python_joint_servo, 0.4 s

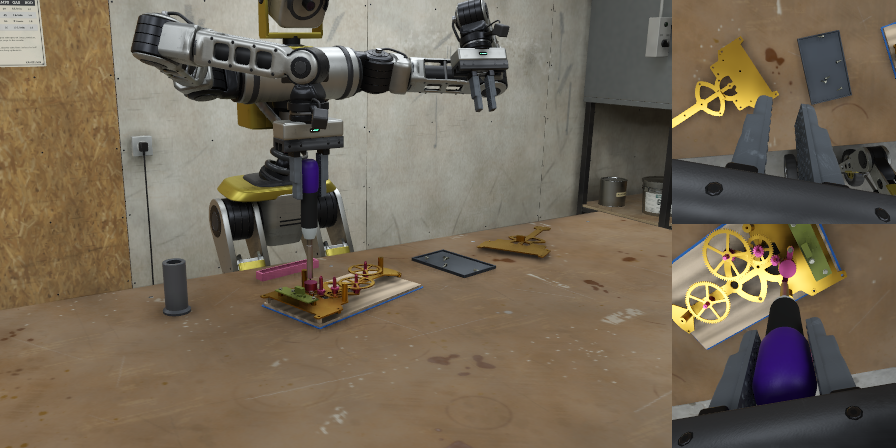R joints 109 34 -113 84 -73 80 45, 511 -188 202, 0 0 -100, 0 -100 0, 34. L joints 71 72 -40 125 -91 100 34, 397 287 316, 41 -11 -91, -26 -97 0, 20. Torso joints 383. Base. Camera 1567 -702 450, -85 46 -25, 47 88 -1
right.servo_j([1.903, 0.602, -1.974, 1.461, -1.272, 1.399, 0.778])
right.gripper.move(0.034)
left.servo_j([1.248, 1.260, -0.690, 2.190, -1.580, 1.738, 0.600])
left.gripper.move(0.020)
torso.move(0.383)
base.move(0.000, 0.000, 0.000)

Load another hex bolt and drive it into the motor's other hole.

right.servo_j([1.896, 0.602, -1.976, 1.458, -1.277, 1.393, 0.776])
right.gripper.move(0.000)
left.servo_j([1.247, 1.261, -0.690, 2.192, -1.579, 1.737, 0.600])
